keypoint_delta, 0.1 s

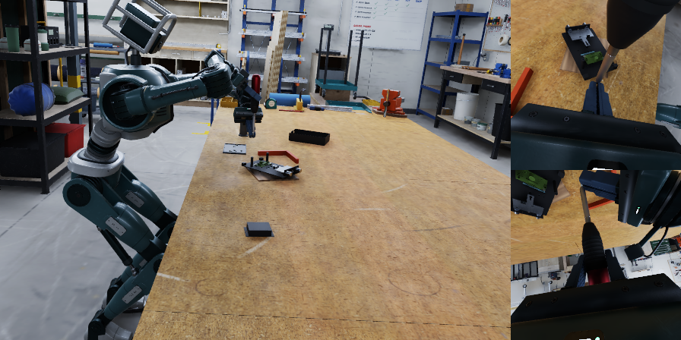R 22 255 1751, 78 61 15, -19 0 98, 34. L 13 403 1763, 21 63 -75, -96 0 -27, 2. Base. Camera 511, 2 30 95, 100 -6 0

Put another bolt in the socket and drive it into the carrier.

R499502499494501534507501468 L499500500506499501498499499 B500500500
